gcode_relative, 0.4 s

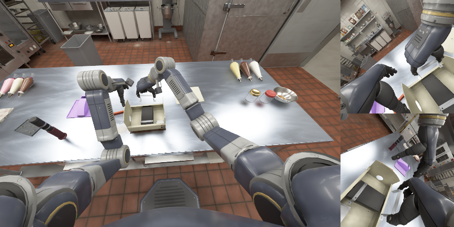R 589 97 201, 20 -1 -98, 7 100 1, 49, tips 15 4 125, 15 91 126, 6 45 62, -10 43 56, -22 42 51. L 562 205 240, 9 0 -100, -100 0 -9, 96, tips 15 12 123, 21 -106 124, 4 -106 125, -13 -107 122, -28 -104 102. Base. Camera 108 -4 671, 59 -5 -80, -7 -100 0

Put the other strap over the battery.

T1 G91 G1 X6.6 Y18.9 Z-73.2 A0.0 B-0.1 C5.0 S34.1
